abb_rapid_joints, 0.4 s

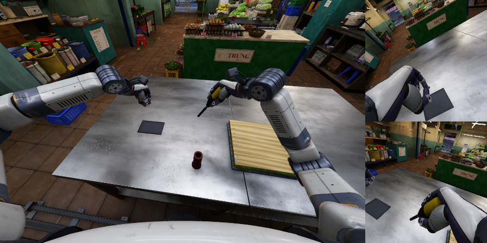R joints 44 36 -25 120 48 -85 55, 557 -129 261, 11 47 -87, 99 0 13, 27, tips 15 24 124, 24 65 125, 5 67 125, -10 43 56, -22 42 51. L joints 89 52 -88 106 67 -58 57, 598 167 205, -1 -21 -98, -99 13 -2, 0, tips 18 -41 106, 19 -53 107, 7 -44 64, -10 -42 58, -22 -41 53. Torso joints 646. Base. Head 0 48. Camera 129 0 596, 67 0 -74, 0 -100 0
T_ROB_R: MoveAbsJ [44.3,35.8,-25.3,120.5,47.9,-85.0,55.3], vmax, fine, tool0;
T_ROB_R: g_MoveTo 26.9;
T_ROB_R: Set_thumb [14.9,23.7,124.2];
T_ROB_R: Set_index [24.0,64.6,125.5];
T_ROB_R: Set_middle [5.3,66.7,125.2];
T_ROB_R: Set_ring [-10.1,43.5,55.8];
T_ROB_R: Set_little [-21.7,41.6,51.0];
T_ROB_L: MoveAbsJ [89.0,52.5,-88.0,106.3,67.0,-58.0,56.7], vmax, fine, tool0;
T_ROB_L: g_MoveTo 0.0;
T_ROB_L: Set_thumb [18.1,-40.7,106.0];
T_ROB_L: Set_index [18.9,-53.5,107.4];
T_ROB_L: Set_middle [6.7,-44.2,64.4];
T_ROB_L: Set_ring [-10.1,-42.1,57.6];
T_ROB_L: Set_little [-21.5,-40.8,52.5];
Set_torso [645.7];
Set_base [0.0,0.0,0.0];
Set_head [0.0,47.9];

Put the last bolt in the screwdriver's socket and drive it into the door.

T_ROB_R: MoveAbsJ [45.8,27.6,-27.4,122.9,39.8,-86.7,67.1], vmax, fine, tool0;
T_ROB_R: g_MoveTo 11.7;
T_ROB_R: Set_thumb [17.6,52.7,114.2];
T_ROB_R: Set_index [22.2,53.0,122.2];
T_ROB_R: Set_middle [5.3,52.9,119.4];
T_ROB_R: Set_ring [-10.2,43.6,55.6];
T_ROB_R: Set_little [-20.9,40.8,51.8];
T_ROB_L: MoveAbsJ [85.7,54.2,-84.8,100.7,88.2,-46.8,40.9], vmax, fine, tool0;
T_ROB_L: Set_thumb [18.0,-43.5,104.4];
T_ROB_L: Set_index [20.0,-50.7,106.1];
T_ROB_L: Set_middle [6.7,-44.3,64.4];
T_ROB_L: Set_ring [-10.2,-42.3,57.3];
T_ROB_L: Set_little [-21.2,-40.8,52.6];
Set_torso [641.7];
Set_base [0.0,0.2,0.0];
